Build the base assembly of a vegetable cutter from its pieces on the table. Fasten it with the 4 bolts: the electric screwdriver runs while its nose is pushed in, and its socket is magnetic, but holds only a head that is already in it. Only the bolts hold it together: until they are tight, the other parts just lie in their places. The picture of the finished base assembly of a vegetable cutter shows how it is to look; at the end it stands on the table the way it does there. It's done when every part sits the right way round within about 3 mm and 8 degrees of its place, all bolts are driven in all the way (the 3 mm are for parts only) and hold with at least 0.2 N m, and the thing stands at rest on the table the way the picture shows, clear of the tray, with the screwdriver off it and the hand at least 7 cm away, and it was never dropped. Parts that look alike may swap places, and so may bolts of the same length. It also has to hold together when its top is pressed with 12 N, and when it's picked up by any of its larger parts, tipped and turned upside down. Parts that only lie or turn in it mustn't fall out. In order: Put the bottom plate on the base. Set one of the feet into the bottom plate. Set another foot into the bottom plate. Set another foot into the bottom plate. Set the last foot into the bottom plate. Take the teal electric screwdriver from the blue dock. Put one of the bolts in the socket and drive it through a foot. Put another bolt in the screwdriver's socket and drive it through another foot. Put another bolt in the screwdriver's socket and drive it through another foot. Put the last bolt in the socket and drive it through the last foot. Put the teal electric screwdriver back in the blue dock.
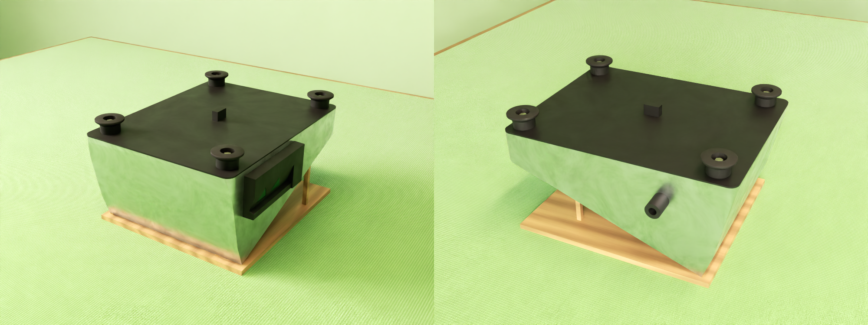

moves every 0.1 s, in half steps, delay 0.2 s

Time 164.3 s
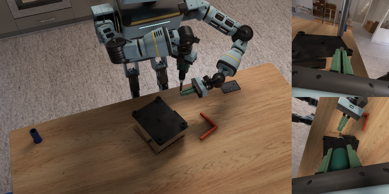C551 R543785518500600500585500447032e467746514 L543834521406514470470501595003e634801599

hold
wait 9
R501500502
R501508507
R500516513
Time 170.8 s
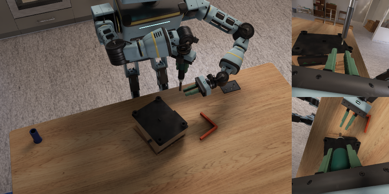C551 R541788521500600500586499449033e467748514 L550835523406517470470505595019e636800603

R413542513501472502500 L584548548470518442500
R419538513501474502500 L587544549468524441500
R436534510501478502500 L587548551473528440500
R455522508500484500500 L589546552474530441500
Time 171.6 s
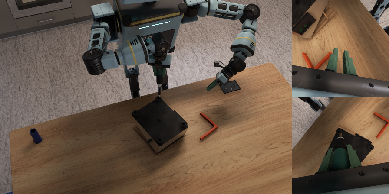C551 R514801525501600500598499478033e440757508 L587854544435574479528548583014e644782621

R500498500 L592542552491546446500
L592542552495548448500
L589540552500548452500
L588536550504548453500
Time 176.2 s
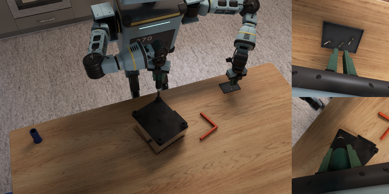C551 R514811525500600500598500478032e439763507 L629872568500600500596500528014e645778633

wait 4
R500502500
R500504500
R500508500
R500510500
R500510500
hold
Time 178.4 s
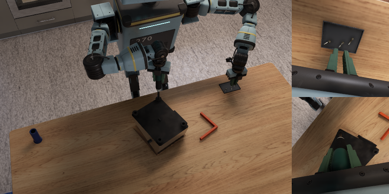C551 R514812525500600500598500478032e439764507 L629872568500600500596500528014e645778633

hold
R500508500
hold
hold
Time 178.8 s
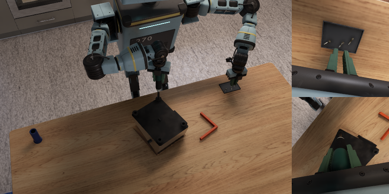C551 R514812525500600500598500478032e439764507 L629872568500600500596500528014e645778633

hold
hold
hold
R500508500
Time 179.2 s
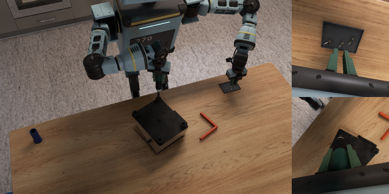C551 R514812525500600500598500478032e439764507 L629872568500600500596500528014e645778633

hold
hold
hold
hold
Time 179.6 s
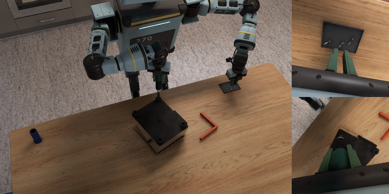C551 R514812525500600500598500478032e439764507 L629872568500600500596500528014e645778633

hold
hold
hold
hold
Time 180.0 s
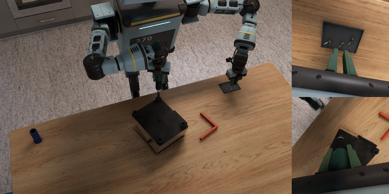C551 R514812525500600500598500478032e439764507 L629872568500600500596500528014e645778633

R500506500
hold
R500508500
hold
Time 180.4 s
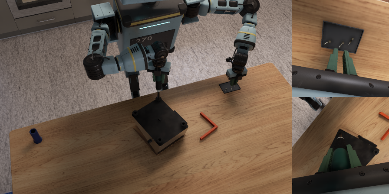C551 R514813525500600500598500478032e439764507 L629872568500600500596500528014e645778633

hold
R500506500
hold
hold
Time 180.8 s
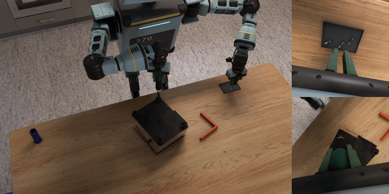C551 R514813525500600500598500480032e439764507 L629872568500600500596500528014e645778633

hold
hold
R499508498
hold
R500508500
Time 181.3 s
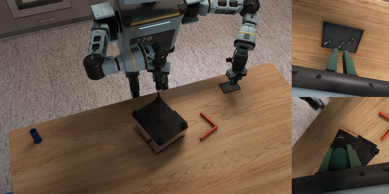C551 R514813525500600500598500478032e439764507 L629872568500600500596500528014e645778633

hold
hold
hold
R500502500
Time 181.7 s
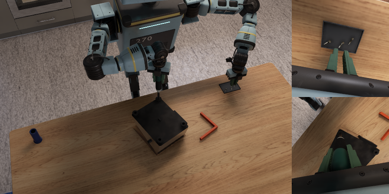C551 R514813525500600500598500478032e439765507 L629872568500600500596500528014e645778633

R500498500
R500496500
R500496500
hold
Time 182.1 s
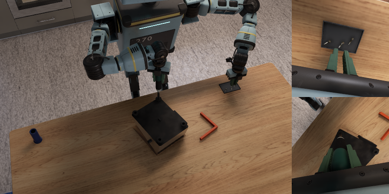C551 R514812525500600500598500478032e439764507 L629872568500600500596500528014e645778633

hold
hold
hold
hold
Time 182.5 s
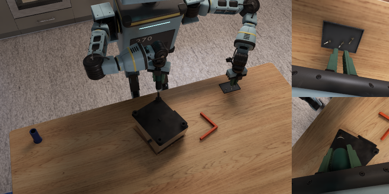C551 R514812525500600500598500478032e439764507 L629872568500600500596500528014e645778633

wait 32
R498496501 L501500502
R498480501 L510500513
R500462500 L520500525500498500500
R509452498 L521500527
R522454495 L516500520
R544454488 L511500514
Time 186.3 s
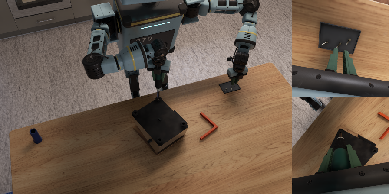C551 R514807525500600500598500478033e440761507 L632872571500600500596500529014e645778637

R566452483 L507502509
R576450480499500498500
R578450479
R573454480
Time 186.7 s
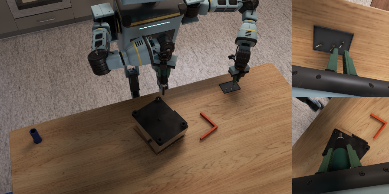C551 R522798523500600500598500478033e448757508 L634872574500600500596500529014e645777639

R564458485 L500498500
R548468487
R533478490
R519486492
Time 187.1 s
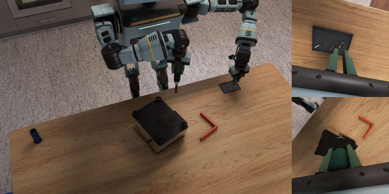C551 R538789518500600500598500478032e463751512 L634872574500600500596500529014e645777639

R512488496e509488508
hold
hold
hold
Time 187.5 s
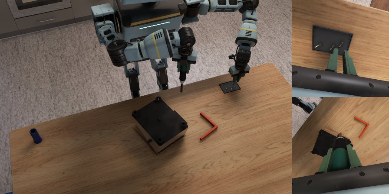C551 R543785516501600500598499478033e469749514 L635872574500600500596500529014e645777639

L500500500
hold
hold
hold
hold
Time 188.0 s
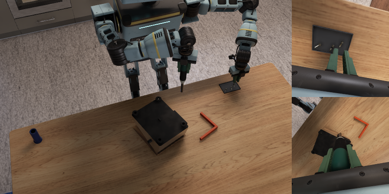C551 R544785516501600500598499478032e469749514 L635872574500600500596500529014e645777639

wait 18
L500508500500504500495
L497526500500516500500
L497536500500524500500
L499534498500520500500
L500528500500512500500
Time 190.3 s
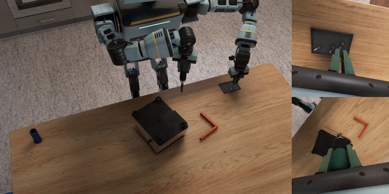C551 R544785516501600500598499478032e469749514 L634876574500600500598500521007e645778638

L500522500500506500500
L498518501
L500514500
L500508500
